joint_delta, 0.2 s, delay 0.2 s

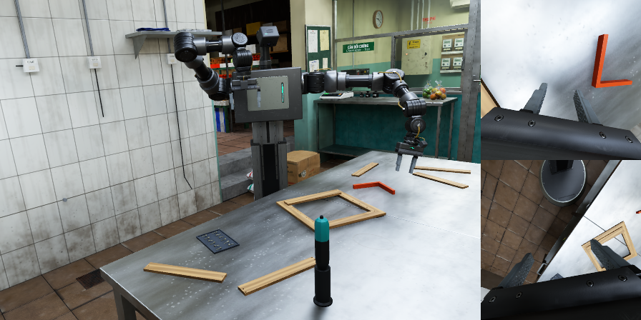R joints 124 20 -84 127 -83 36 -159, 368 -114 412, 0 0 -100, 0 100 0, 110. L joints 88 80 -118 84 -53 16 -86, 396 603 69, 11 -24 -97, -4 -97 23, 52. Torso joints 753. Base. Camera 2019 -92 588, -97 -4 -25, -2 100 -7

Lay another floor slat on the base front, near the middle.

R500500500500500500499500 L484499506358441486554505 B500500500
